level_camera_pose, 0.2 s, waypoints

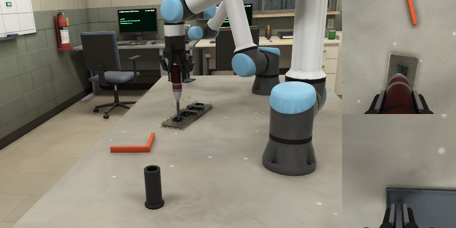R 75 419 2058, 9 99 -6, -83 11 55, 8. L 9 259 1268, 0 100 0, -94 0 35, 36. Camera 463, -2 31 95, 100 5 0
R519605764509599494417511555008 L502565567500600500406500535036

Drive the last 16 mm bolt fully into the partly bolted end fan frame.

R519603765506600497417506555009 L502565567501600501406500535027
